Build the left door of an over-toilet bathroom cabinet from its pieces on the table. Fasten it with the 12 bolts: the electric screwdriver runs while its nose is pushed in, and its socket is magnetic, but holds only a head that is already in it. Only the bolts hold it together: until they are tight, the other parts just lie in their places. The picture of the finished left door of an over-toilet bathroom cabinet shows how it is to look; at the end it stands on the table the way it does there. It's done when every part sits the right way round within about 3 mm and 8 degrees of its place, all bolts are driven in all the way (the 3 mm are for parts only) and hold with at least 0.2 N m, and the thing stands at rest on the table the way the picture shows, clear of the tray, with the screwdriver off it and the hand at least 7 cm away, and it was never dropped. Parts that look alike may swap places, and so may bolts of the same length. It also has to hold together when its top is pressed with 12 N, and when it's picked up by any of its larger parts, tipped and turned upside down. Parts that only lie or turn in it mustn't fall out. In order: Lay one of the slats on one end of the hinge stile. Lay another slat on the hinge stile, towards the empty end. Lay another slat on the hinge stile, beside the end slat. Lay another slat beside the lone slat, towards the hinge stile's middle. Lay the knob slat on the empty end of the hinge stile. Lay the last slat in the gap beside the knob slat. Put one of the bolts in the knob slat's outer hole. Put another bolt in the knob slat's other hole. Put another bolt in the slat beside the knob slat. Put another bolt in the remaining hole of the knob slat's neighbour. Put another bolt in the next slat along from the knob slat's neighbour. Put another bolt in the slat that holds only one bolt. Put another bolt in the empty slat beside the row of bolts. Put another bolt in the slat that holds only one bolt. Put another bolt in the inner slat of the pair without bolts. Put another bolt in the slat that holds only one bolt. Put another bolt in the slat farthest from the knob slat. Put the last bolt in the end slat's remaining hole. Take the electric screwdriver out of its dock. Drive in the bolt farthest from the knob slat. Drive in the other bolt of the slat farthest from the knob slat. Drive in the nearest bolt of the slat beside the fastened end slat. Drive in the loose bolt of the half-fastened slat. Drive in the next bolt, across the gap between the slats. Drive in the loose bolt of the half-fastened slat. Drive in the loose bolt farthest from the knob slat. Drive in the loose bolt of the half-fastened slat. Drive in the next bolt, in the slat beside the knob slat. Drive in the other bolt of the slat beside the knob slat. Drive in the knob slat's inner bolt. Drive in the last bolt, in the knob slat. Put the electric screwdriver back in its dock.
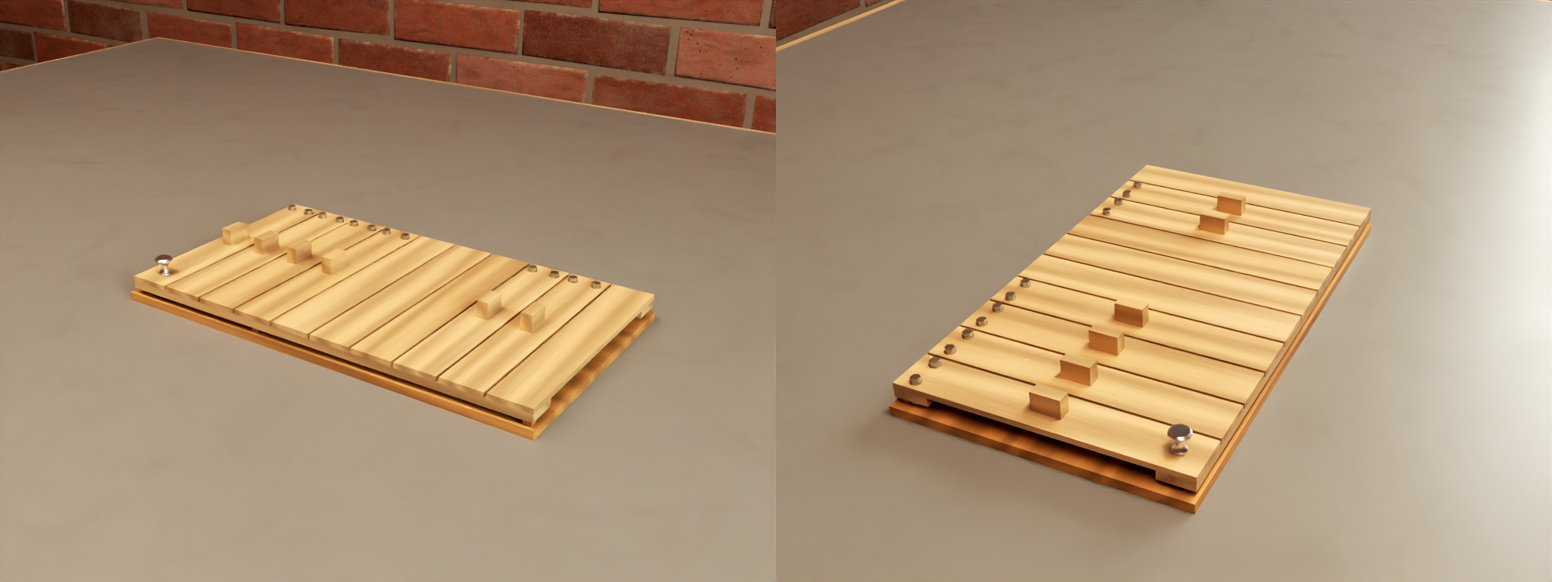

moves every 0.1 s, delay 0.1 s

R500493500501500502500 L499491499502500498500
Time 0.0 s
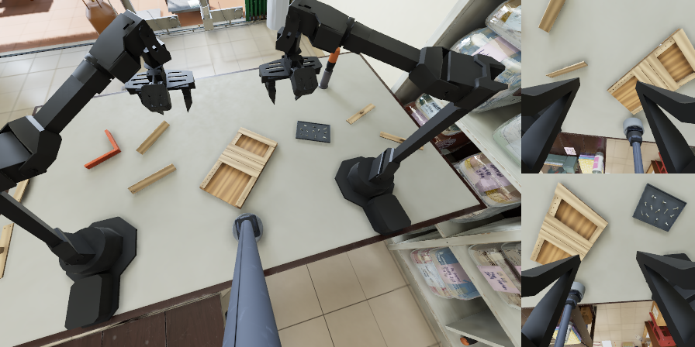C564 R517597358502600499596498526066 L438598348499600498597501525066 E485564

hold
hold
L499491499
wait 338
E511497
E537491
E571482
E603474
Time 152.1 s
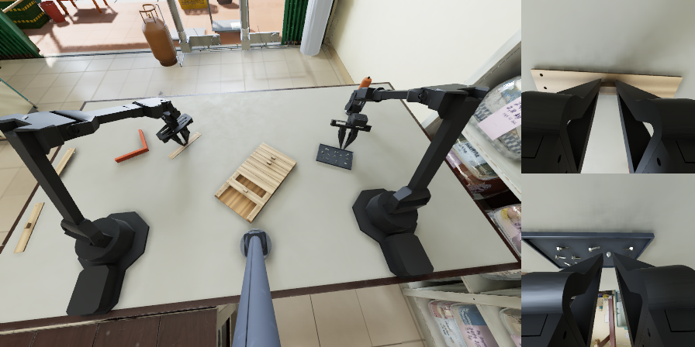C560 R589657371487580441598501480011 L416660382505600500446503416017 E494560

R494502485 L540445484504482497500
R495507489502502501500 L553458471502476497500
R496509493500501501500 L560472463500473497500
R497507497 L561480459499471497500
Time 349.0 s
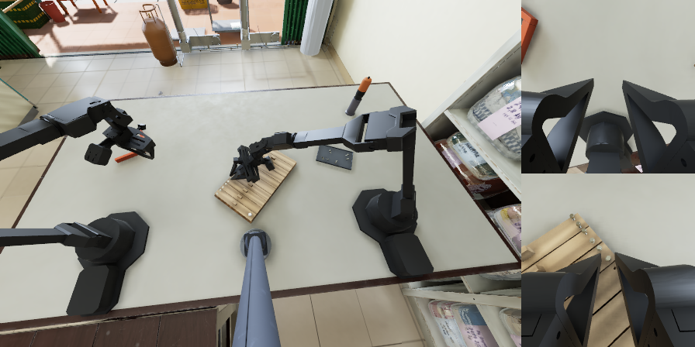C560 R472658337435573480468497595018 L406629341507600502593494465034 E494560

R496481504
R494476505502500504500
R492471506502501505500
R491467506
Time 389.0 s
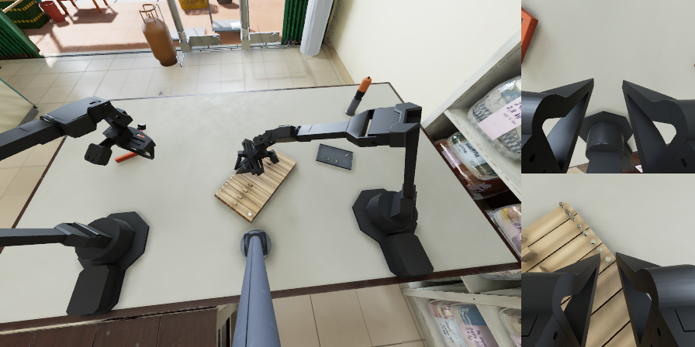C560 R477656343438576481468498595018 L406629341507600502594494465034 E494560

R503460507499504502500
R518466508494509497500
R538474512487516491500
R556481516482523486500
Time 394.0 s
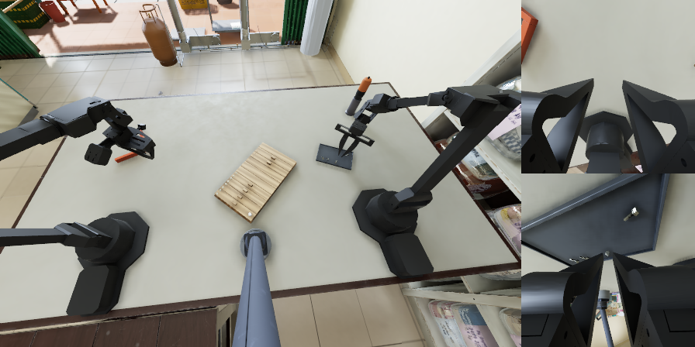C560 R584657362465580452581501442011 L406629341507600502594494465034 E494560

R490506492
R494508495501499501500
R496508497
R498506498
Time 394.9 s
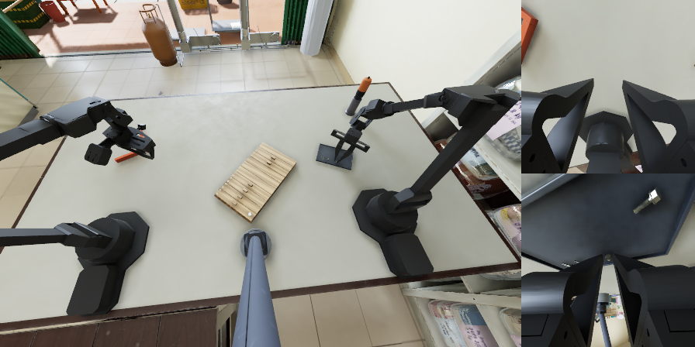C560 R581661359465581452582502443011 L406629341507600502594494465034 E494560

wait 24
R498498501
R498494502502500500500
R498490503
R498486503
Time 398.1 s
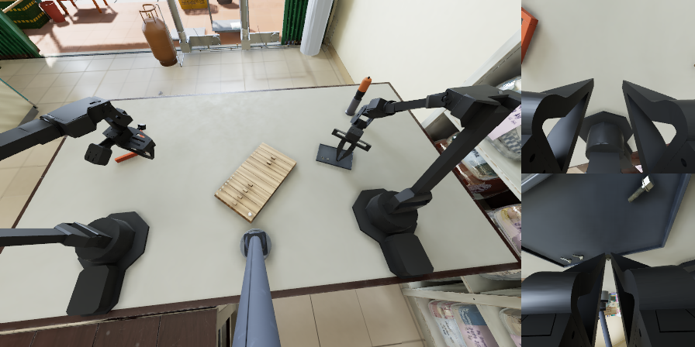C560 R581659358465580451582501443006 L406629341507600502594494465034 E494560

R477467506509492497500
R459471507514486495500
R443478508518482493500
R432487508520479492500
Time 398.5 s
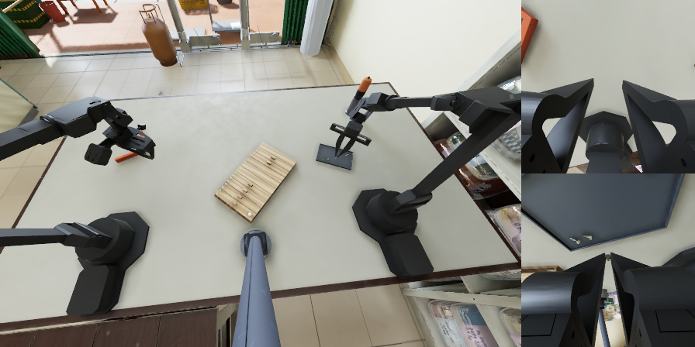C560 R576651359471584453585501448006 L406629341507600502594494465034 E494560

R427492508522479492500
R426494509522481493500
R426495509523483494500
R426493510523484495500
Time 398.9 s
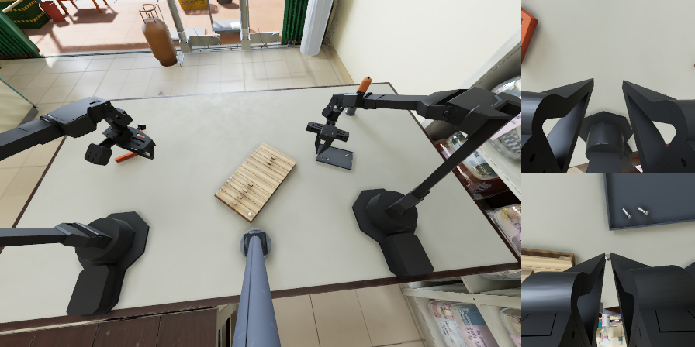C560 R556650360489594467595500468006 L406629341507600502594494465034 E494560

R425492510524485496500
R424492510524486497500
R424492510524488498500
R423491509524489499500
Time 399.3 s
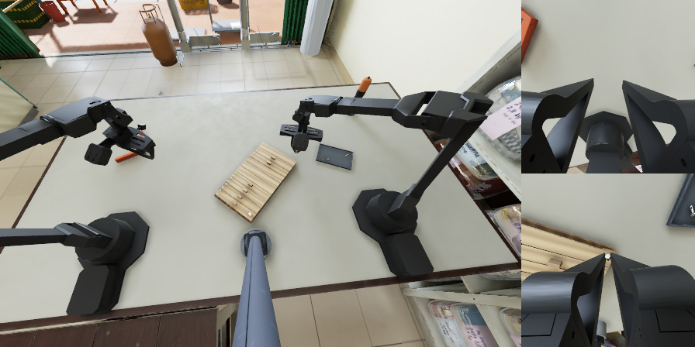C560 R534649362500599488599498483006 L406629341507600502594494465034 E494560

R423490508524490500500
R423490508524490501500
R426492507523491501500
R433496505521492502500
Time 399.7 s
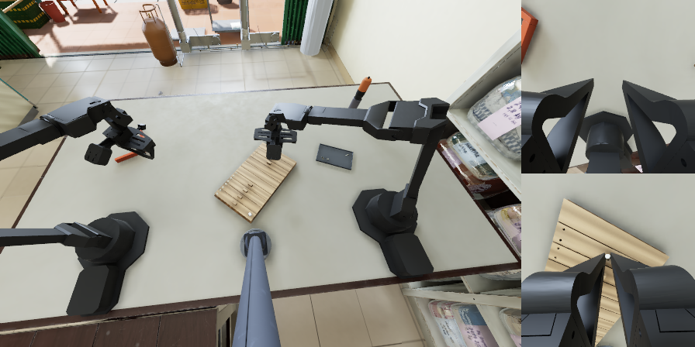C560 R511649364503599512600498494006 L406629341507600502594494465034 E494560

R445500503517494502500
R462502501
R477503501507498503500
R489502502504499502500
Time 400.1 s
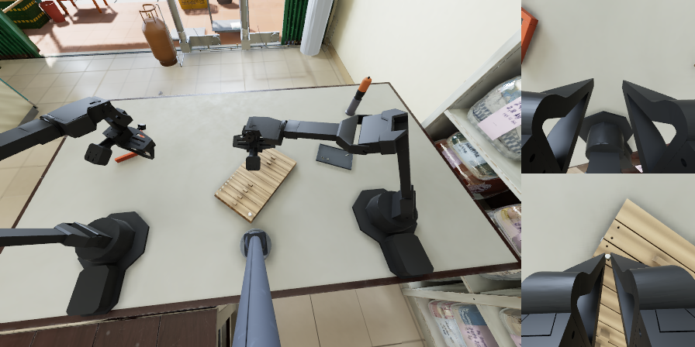C560 R494652364502595530600498502006 L406629341507600502594494465034 E494560

R494500501
R496498500
hold
R497495499
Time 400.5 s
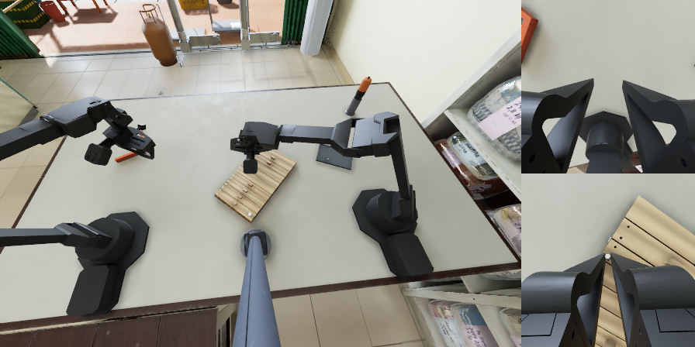C560 R492654365501595532600498502006 L406629341507600502594494465034 E494560

hold
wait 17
R498495501
R499497502
R499498503
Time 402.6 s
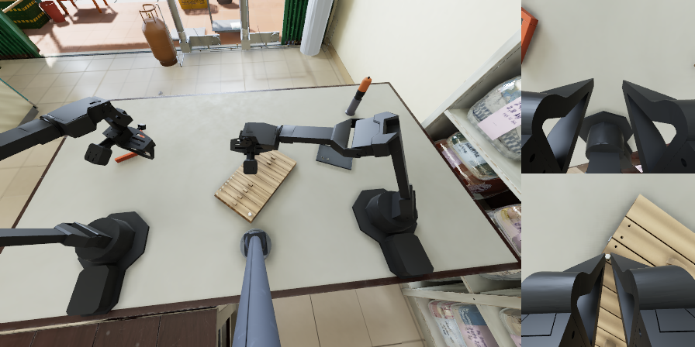C560 R492655365501595532600498502006 L406629341507600502594494465034 E494560

R499499503
R499498503
R499498503501501501500
hold
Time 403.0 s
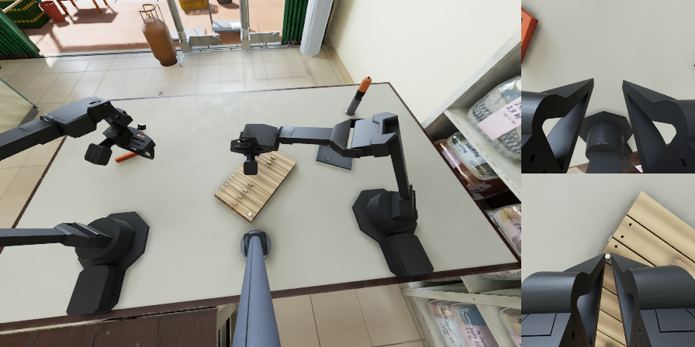C560 R492656365501595532600498503006 L406629341507600502594494465034 E494560

R499496503
R499496503
hold
hold
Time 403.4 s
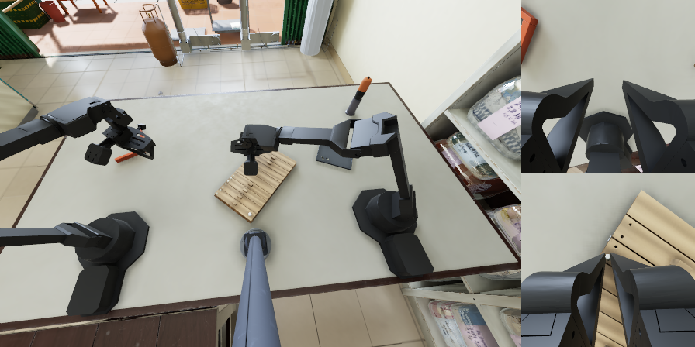C560 R493657365501595533600498503006 L406629341507600502594494465034 E494560

R499496503502500501500
R498492503506500502500
R496485501511500503500
R495482500516500504500
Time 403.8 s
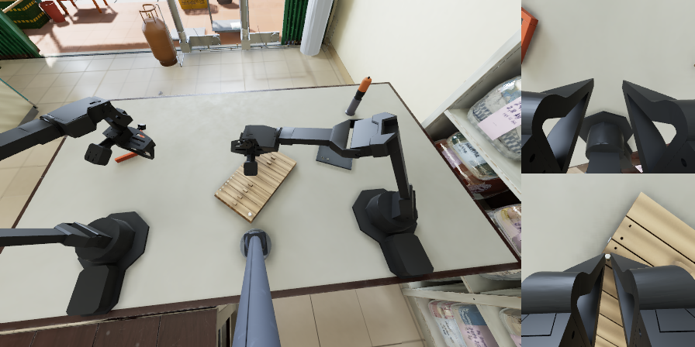C560 R493657365501594535600498502006 L406629341507600502594494465034 E494560

R495481500519500504500
R495486499520499503500
R496492499520498502500
R496494499518498501500
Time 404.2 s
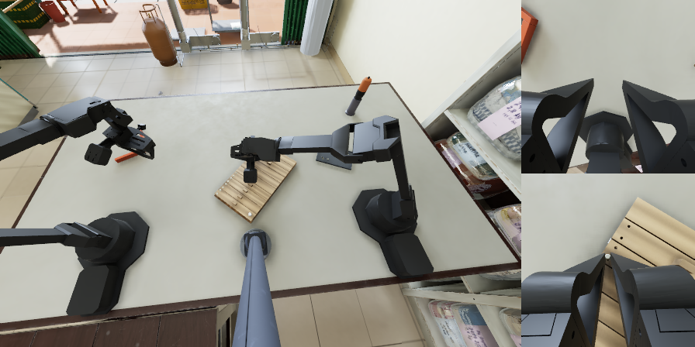C560 R493657365502586551600497501006 L406629341507600502594494465034 E494560

R496494499515498501500
R497494500511499501500
hold
R497494500504499501500
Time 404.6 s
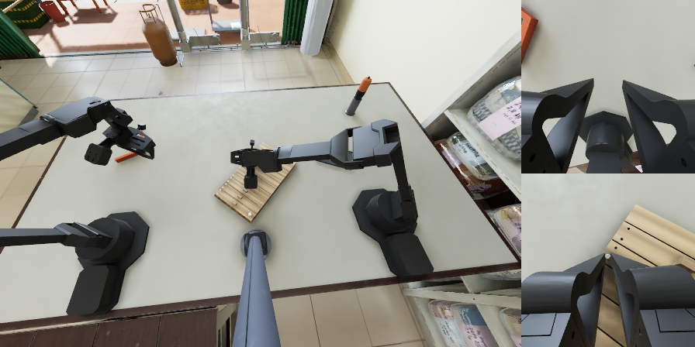C560 R492657365501578563600497501006 L406629341507600502594494465034 E494560

hold
hold
hold
hold
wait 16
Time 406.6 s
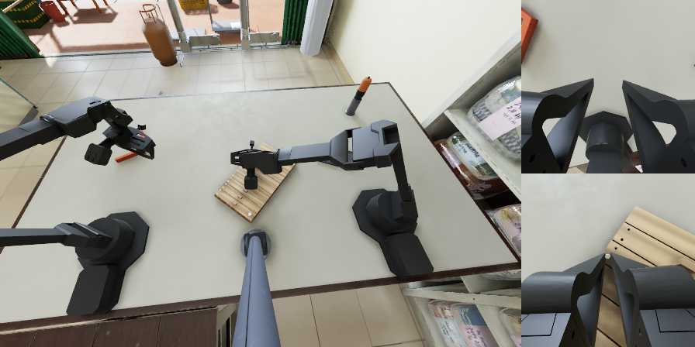C560 R492657365501576565600496502006 L406629341507600502594494465034 E494560

hold
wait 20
R497494500501500502514
R497494500501500502512
hold
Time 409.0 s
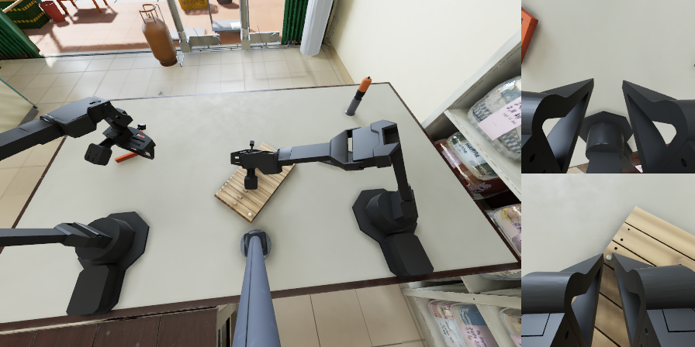C560 R492657365501576565600496502014 L406629341507600502594494465034 E494560

hold
hold
R495485500501499503500
R493475500501499504500
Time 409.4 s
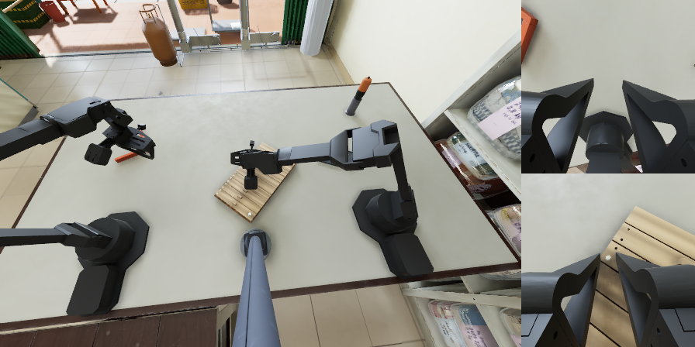C560 R492657365501576565600497502018 L406629341507600502594494465034 E494560

R493470500
R493465500
R492459500
R494458501502500506493
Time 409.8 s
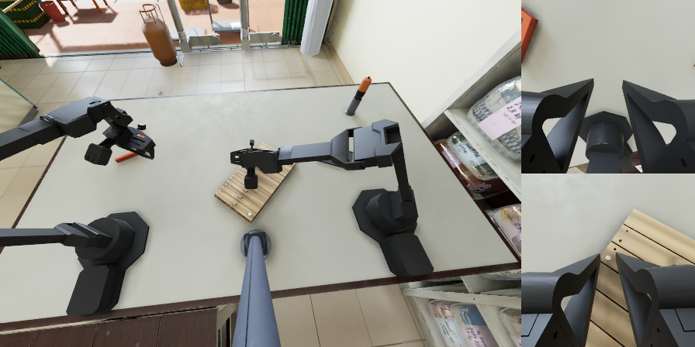C560 R492655364502577564600496502018 L406629341507600502594494465034 E494560

R506462502498501506500
R521470505494504507500
R541478507487507508500
R557484510483511509500
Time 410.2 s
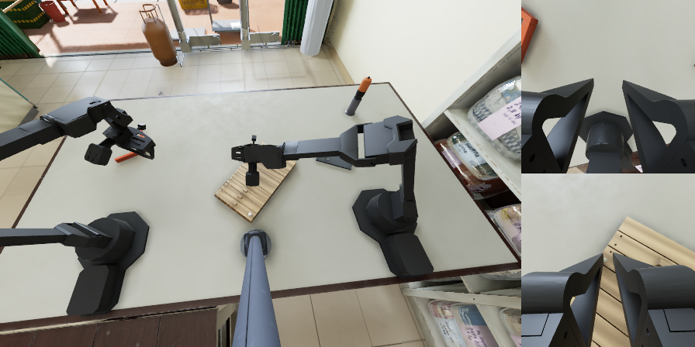C560 R495650364501579561600498501011 L406629341507600502594494465034 E494560

R566487510480513511500
R568488507479515512500
R567490505478515512500
R567490503478516512500
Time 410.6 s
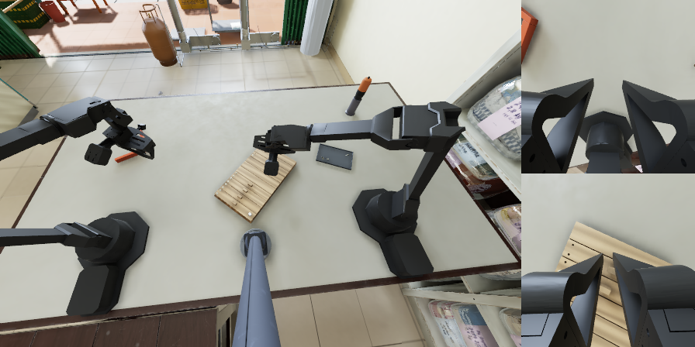C560 R516650366501591542599505486011 L406629341507600502594494465034 E494560

R567491503479518513500
R567491503479519513500
R566492503480521514500
R566492502480522514500
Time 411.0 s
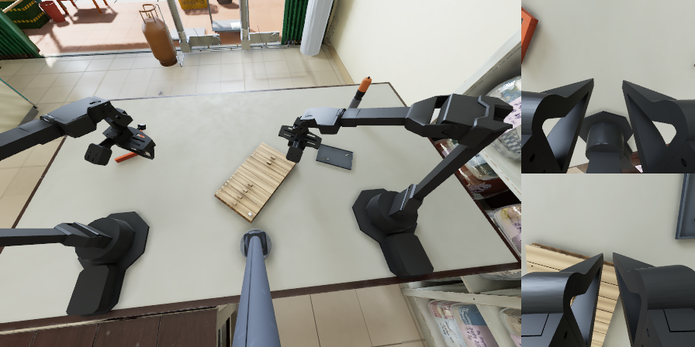C560 R538650367497598518594509467011 L406629341507600502594494465034 E494560

R566492503480523515500
R566493503480524515500
R566493503481526516500
R566493503482527516500
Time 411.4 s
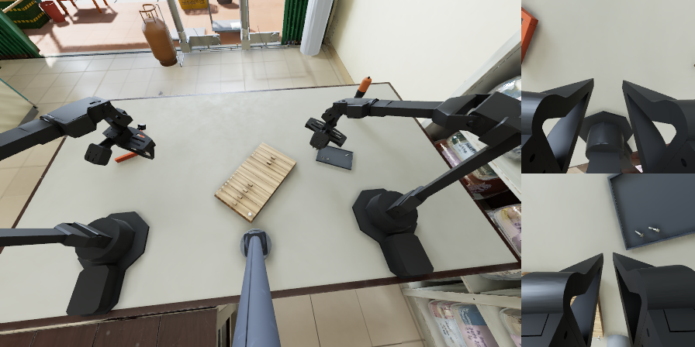C560 R559650367486599497582510443011 L406629341507600502594494465034 E494560

R565495503482528517500
R565497503482529517500
R563498504483530518500
R562499504484530518500
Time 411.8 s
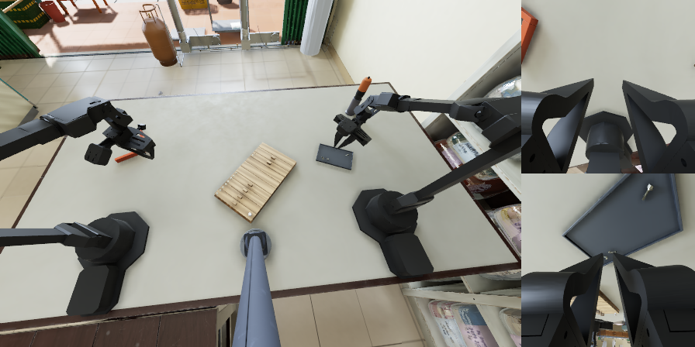C560 R581650368466593484559508420011 L406629341507600502594494465034 E494560

R554504503487527517500
R546508503490523515500
R531512502494516510500
R518513501497509506500
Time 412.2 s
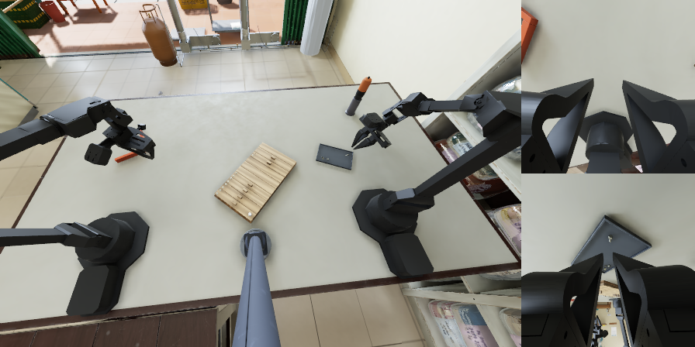C560 R598652369446583484533503405011 L406629341507600502594494465034 E494560

R508510501499504503500
R503507501
hold
R501501502
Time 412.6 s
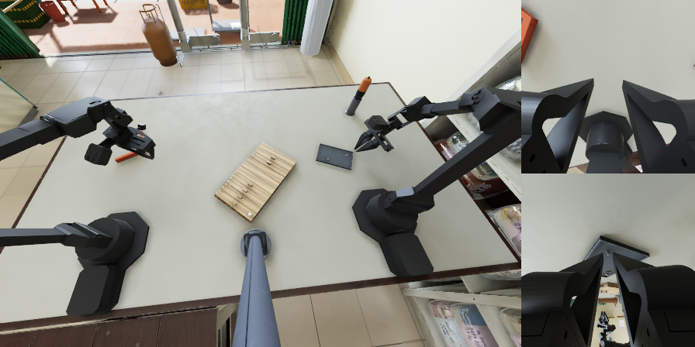C560 R601656369443581485528501404011 L406629341507600502594494465034 E494560

hold
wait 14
R499498502
R492499501502500500500
R484501499
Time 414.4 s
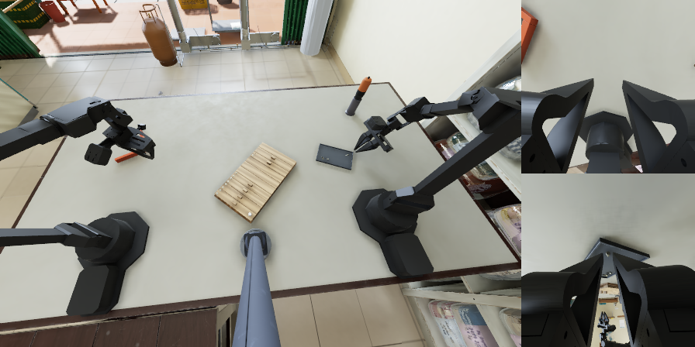C560 R601656369443581485527501404011 L406629341507600502594494465034 E494560

R479505497
R480508497501499500500
R486509498
R492509499
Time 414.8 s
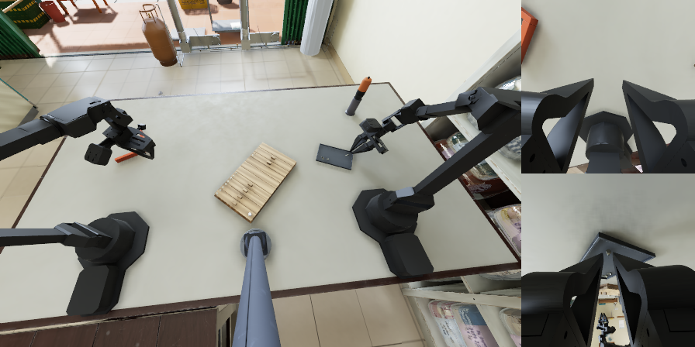C560 R596658368443581485528502404011 L406629341507600502594494465034 E494560

R496507500
R498505500
hold
hold
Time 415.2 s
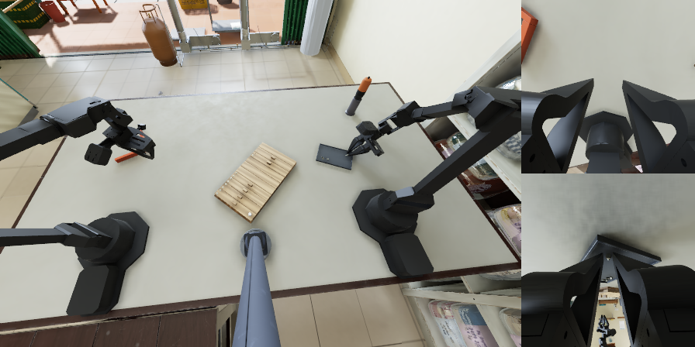C560 R595661368443581485528501404011 L406629341507600502594494465034 E494560

R498500501501499501489
hold
hold
hold
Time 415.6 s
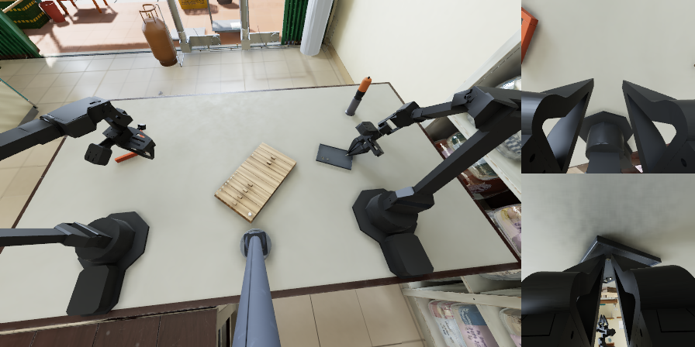C560 R595661367443581485528502404006 L406629341507600502594494465034 E494560

R499500501
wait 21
R499497502501500500500
R499492504502500500500
R499488504
R499484504
R499479505
R499475506
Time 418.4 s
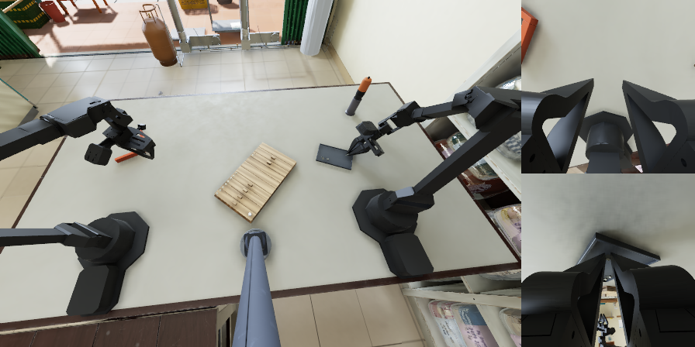C560 R594660367442580484528501404006 L406629341507600502594494465034 E494560

R495471506506495500500
R489468505509488500500
R475470505516476500500
R461475504522463501500
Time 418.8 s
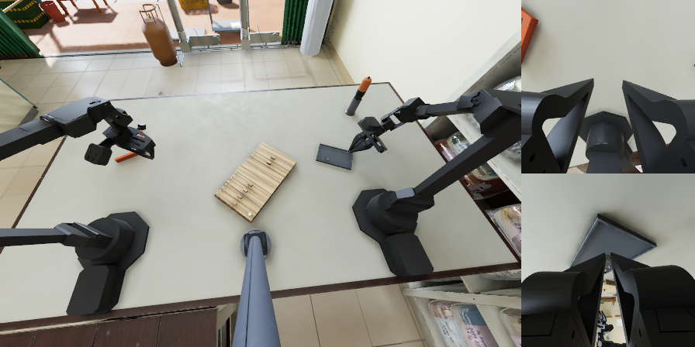C560 R594654367443580484531503405006 L406629341507600502594494465034 E494560

R449483504526454502500
R443490504526450503500
R441494505527449504500
R439495506527448505500
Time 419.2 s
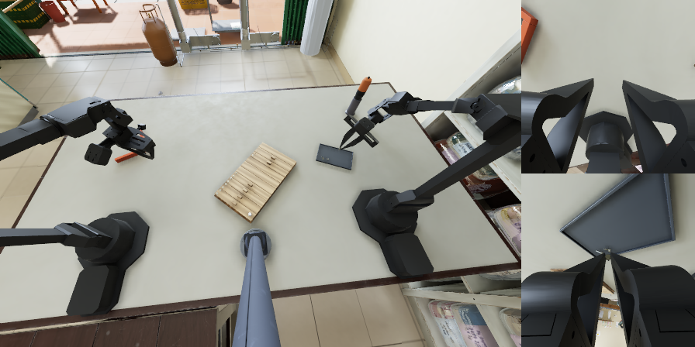C560 R580650367450584479568523430006 L406629341507600502594494465034 E494560

R438496506527448506500
R436495506527448507500
R434494506527448508500
R432493506527448508500
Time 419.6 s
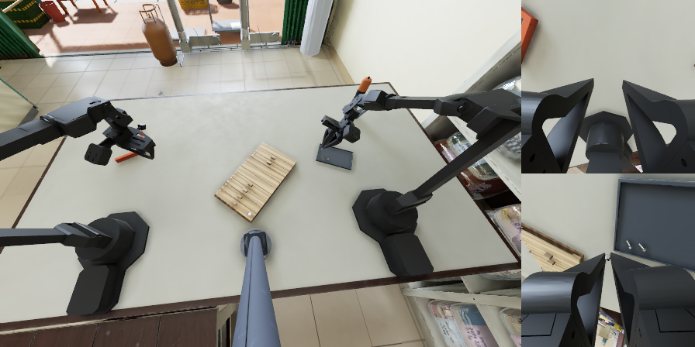C560 R562650368458588476591540487006 L406629341507600502594494465034 E494560

R431492505527447508500
R430492504527447509500
R429492504527447509500
R428491505526448509500
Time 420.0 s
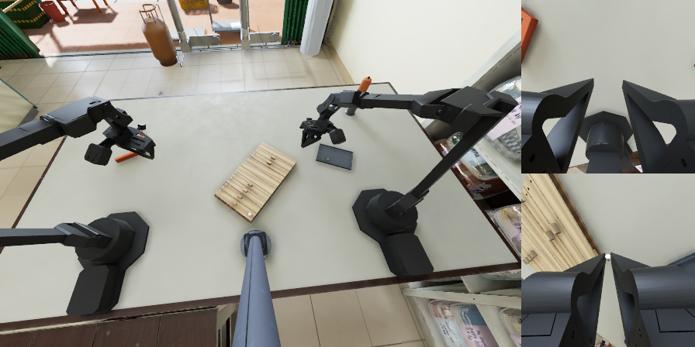C560 R542649368465591478576542550006 L406629341507600502594494465034 E494560

R427491505526448509500
R427491505526448509500
R427492504525449508500
R428492503525451508500
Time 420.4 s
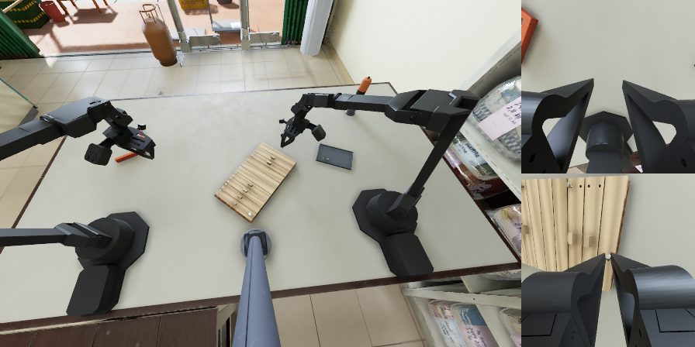C560 R521649369468593483530527591006 L406629341507600502594494465034 E494560

R434495502522456507500
R443499500519463506500
R458503500514474505500
R473504500509484504500
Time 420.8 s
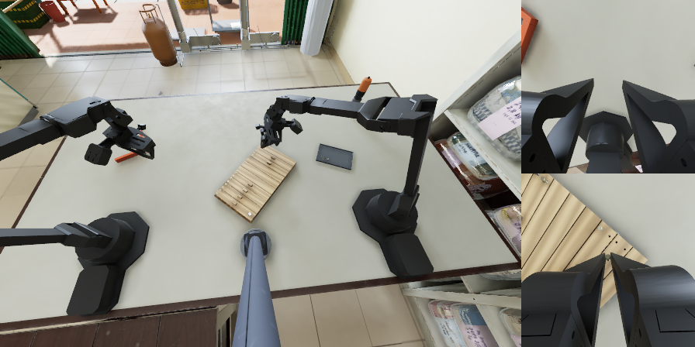C560 R501650369470595489480505598006 L406629341507600502594494465034 E494560

R485503500505492503500
R493502500502497502500
R495499500
hold
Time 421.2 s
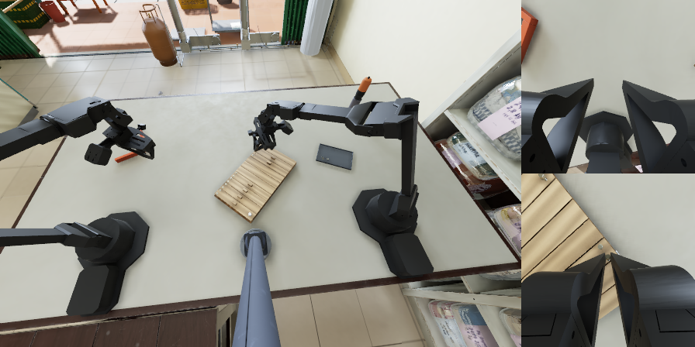C560 R496654368470595490467499594006 L406629341507600502594494465034 E494560

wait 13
R497494499
hold
hold
hold
R497495500
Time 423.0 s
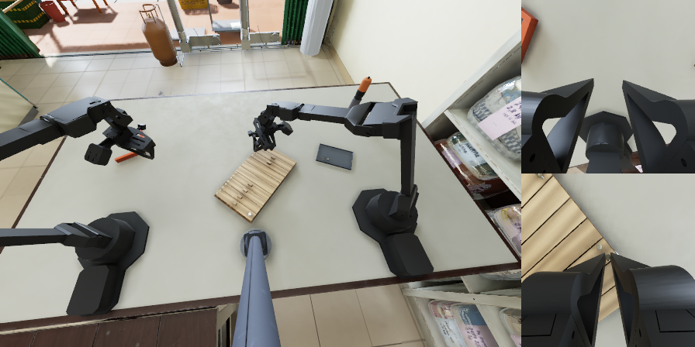C560 R495655368470595491467499594006 L406629341507600502594494465034 E494560

R497496501501500502500
R497498501
R497499501500500502500
hold
R497498501
